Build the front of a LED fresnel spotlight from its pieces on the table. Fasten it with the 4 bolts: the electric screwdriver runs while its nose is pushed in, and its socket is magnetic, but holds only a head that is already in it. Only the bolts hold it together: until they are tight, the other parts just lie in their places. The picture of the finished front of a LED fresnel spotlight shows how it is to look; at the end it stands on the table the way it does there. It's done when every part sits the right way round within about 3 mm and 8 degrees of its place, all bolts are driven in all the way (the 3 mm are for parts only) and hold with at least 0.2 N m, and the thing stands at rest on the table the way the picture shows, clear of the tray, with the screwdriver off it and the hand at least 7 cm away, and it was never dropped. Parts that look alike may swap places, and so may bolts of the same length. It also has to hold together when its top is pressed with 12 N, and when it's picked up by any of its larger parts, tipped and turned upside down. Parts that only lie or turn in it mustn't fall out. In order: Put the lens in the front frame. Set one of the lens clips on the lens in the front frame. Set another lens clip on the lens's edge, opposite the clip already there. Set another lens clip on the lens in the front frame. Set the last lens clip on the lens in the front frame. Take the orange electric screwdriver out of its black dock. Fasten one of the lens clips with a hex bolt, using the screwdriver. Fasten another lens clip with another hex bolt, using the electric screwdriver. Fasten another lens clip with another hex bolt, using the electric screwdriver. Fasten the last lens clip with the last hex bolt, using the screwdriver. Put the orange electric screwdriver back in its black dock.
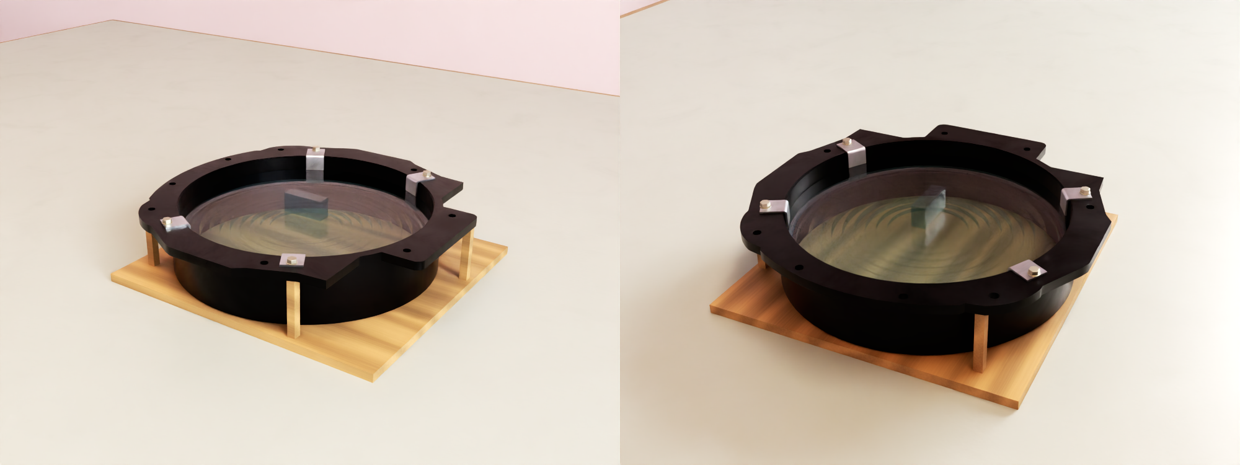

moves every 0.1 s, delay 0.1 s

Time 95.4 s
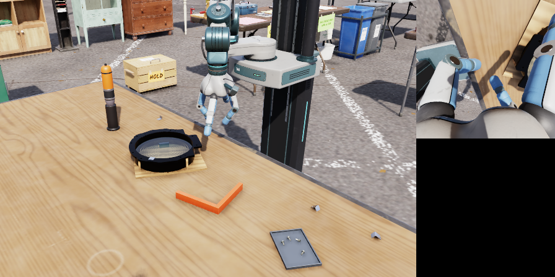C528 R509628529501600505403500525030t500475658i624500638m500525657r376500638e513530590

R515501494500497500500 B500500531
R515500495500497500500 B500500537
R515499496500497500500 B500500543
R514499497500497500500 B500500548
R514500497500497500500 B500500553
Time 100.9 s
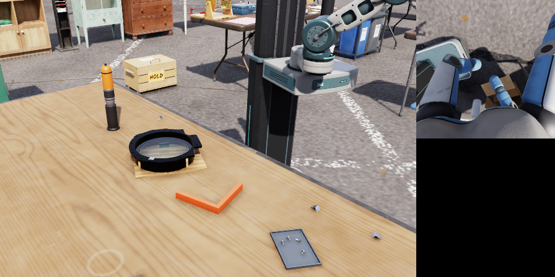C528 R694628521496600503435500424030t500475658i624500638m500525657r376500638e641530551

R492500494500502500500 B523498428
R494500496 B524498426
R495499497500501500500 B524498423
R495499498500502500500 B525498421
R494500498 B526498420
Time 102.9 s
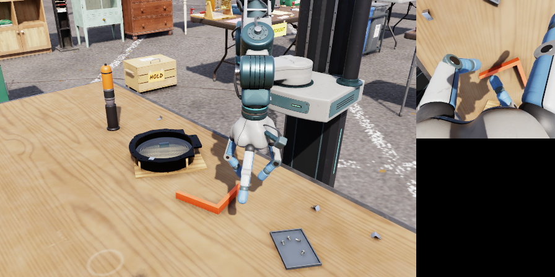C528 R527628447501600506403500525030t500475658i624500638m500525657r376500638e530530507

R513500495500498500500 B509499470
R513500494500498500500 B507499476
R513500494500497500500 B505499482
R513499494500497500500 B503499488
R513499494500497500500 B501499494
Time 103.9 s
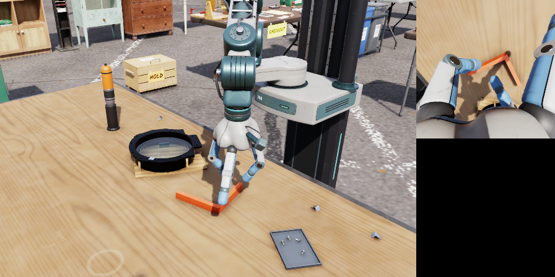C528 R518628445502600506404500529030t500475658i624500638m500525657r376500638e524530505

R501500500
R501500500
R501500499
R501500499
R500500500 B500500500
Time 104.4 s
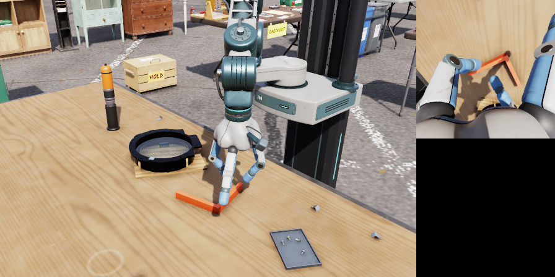C528 R518628445502600506404500529030t500475658i624500638m500525657r376500638e524530505

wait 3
R499500502
R495500511
R490499523
R483499535
R478500544499501500500
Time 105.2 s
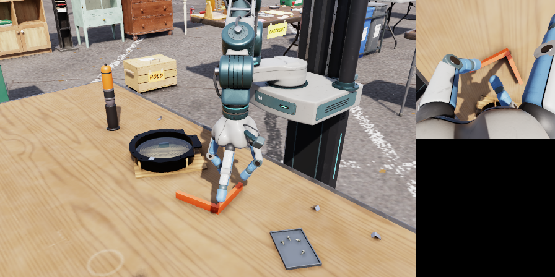C528 R516628449502600506404500529030t500475658i624500638m500525657r376500638e523528509

R477500547
R478499548
R479500547
R478500546500501500500
R478500547
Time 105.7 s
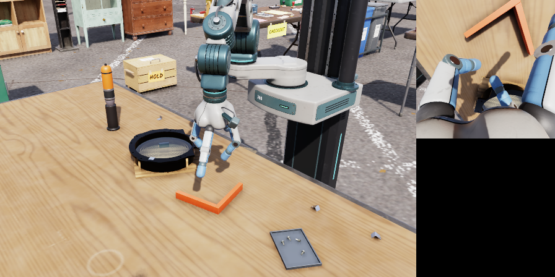C528 R504628474502600504404500529030t500475658i624500638m500525657r376500638e517520528

R478500548e493492536
R478500547500501500500
R478500546
R478499545
R479500546
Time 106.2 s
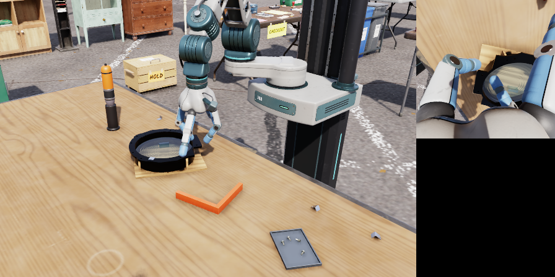C528 R492628499502600503405501531030t500475658i624500638m500525657r376500638e513515547

R479500546500501501500
R479500546
R478500545500501500500
R478501545
R478500546500501500500
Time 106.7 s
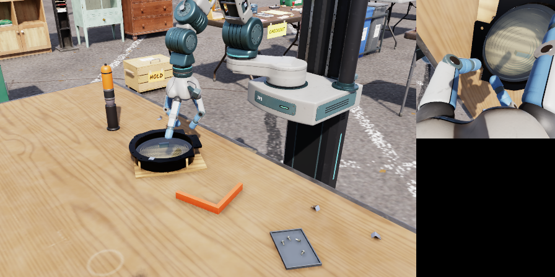C528 R480628524501600502405500532030t500475658i624500638m500525657r376500638e511512563

R478499546
R478500546
R478502545500501500500e495503526
R478504545
R479506547500501501500
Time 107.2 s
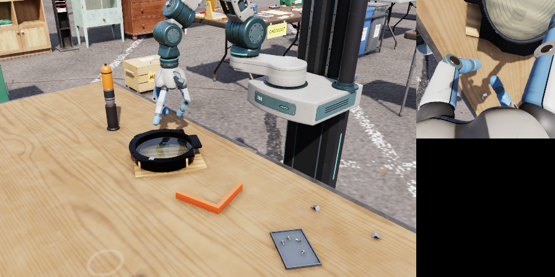C528 R469628546501600502405501532030t500475658i624500638m500525657r376500638e508512577

R480509546
R481510546500501500500
R480510546
R479510545499501501500
R480508543
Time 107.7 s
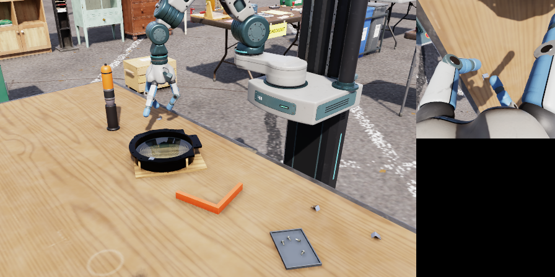C528 R458632571502600501406501534030t500475658i624500638m500525657r376500638e502515588

R483506541
R487505531
R490504520
R495502510e499505507
hold
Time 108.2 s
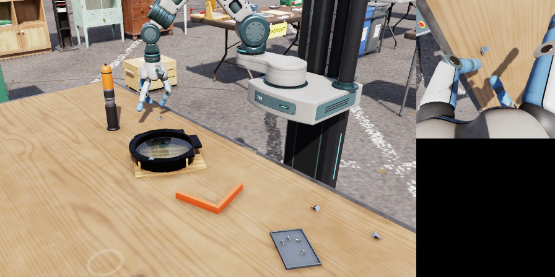C528 R448636591501600500406501534030t500475658i624500638m500525657r376500638e497519598

hold
hold
hold
hold
hold
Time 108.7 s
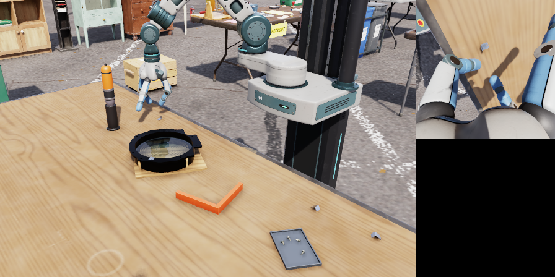C528 R447637593501600500406501534030t500475658i624500638m500525657r376500638e497520599

hold
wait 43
R502501497500504500500
R508504490500511500500
R515507483500518500500
R519509479500523500500
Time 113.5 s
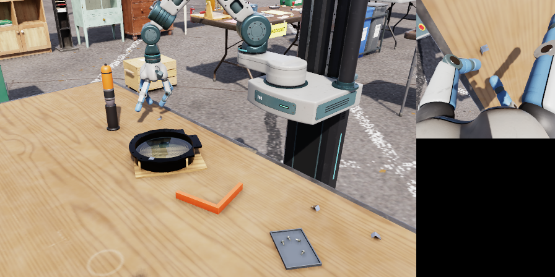C528 R449637591500600500409500542030t500475658i624500638m500525657r376500638e497519597

R518510479500523500500
R514511483500518500500
R509512489500512500500
R503512495500506500500
R501510499
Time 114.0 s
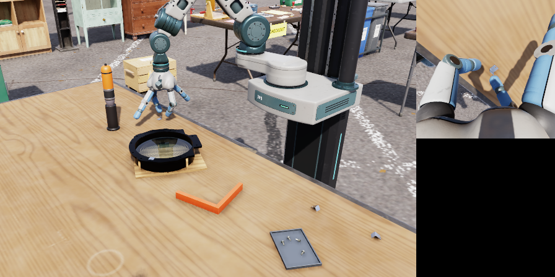C528 R457642582500600500428500569030t500475658i624500638m500525657r376500638e497519591

R501507500
R502505501
R504505502
R504504504
R504504505
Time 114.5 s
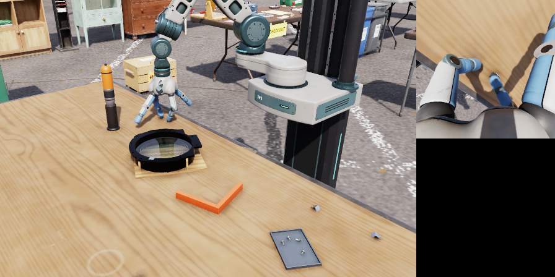C528 R458647581500600501430500572030t500475658i624500638m500524657r376500638e495521591

R503505504
R502504503
R503503502
R503501502m500502501
R503499503
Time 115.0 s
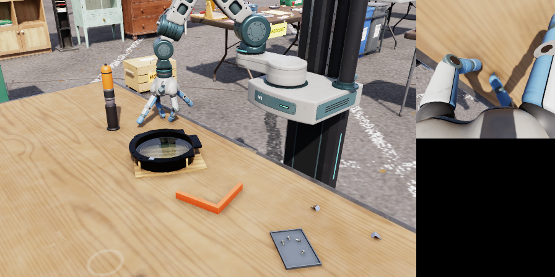C528 R459648583500600500430500572028t500476657i624500638m500523657r376500638e495521592

R503495503
R502490501m500502501
R499488498m500501500
R495489494m500499500
R492492491m500499500
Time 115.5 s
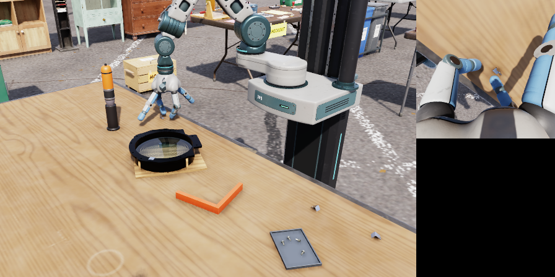C528 R460645584500600500430500572031t500476658i624500638m500525658r376500638e498519592

R490496490
R490501491
R491505492
R493508494
R497510497
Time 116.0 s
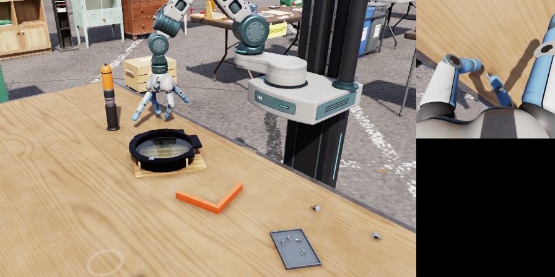C528 R455644579501600500430500572030t500476658i624500638m500524658r376500638e495519589

R499508500
R502504502
R504500503
R504498504
R504496504
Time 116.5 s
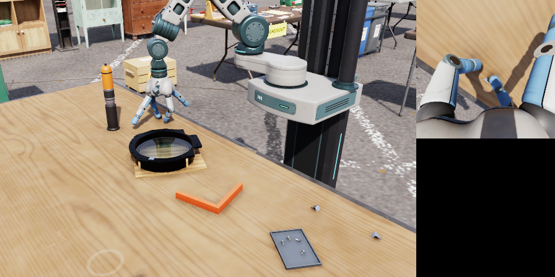C528 R455647579501600500430500572030t500476658i624500638m500524658r376500638e493521589

R504496504e507498506
R504496504
R505497505
R505499505
R505499505
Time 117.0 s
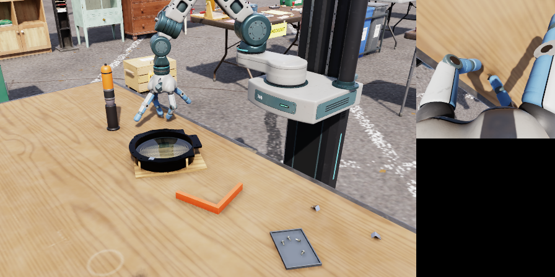C528 R457645582500600500430500572030t500476658i624500638m500524658r376500638e496520591

R505499505
R504500505
R503500507
R501499511
R498497514
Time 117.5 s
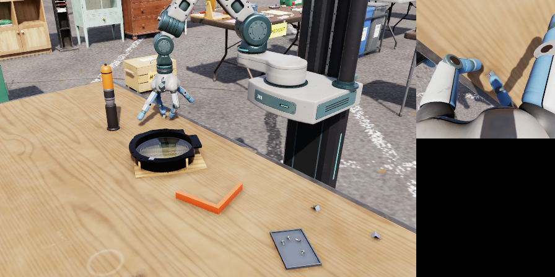C528 R460645584500600500430500572030t500476658i624500638m500524658r376500638e498519593

R497497514
R497498511
R498499506
R499499502
hold
